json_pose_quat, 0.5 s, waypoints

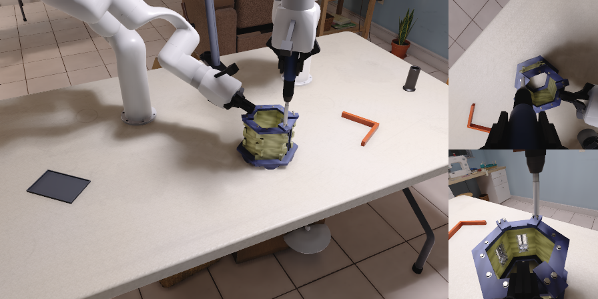R 378 -67 916, 73 58 -36, 59 -80 -11, 0. L 506 -13 1099, 0 0 -100, -68 -73 0, 34. Camera 1307 -566 1572, -72 33 -62, 42 91 0
{"right": {"position": [0.378, -0.067, 0.916], "rotation": [0.219, -0.792, -0.225, -0.524], "gripper": 0.000}, "left": {"position": [0.506, -0.013, 1.099], "rotation": [0.001, -0.930, 0.367, 0.003], "gripper": 0.034}}

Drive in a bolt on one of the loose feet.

{"right": {"position": [0.375, -0.069, 0.908], "rotation": [0.217, -0.798, -0.225, -0.515]}, "left": {"position": [0.506, -0.013, 1.100], "gripper": 0.000}}
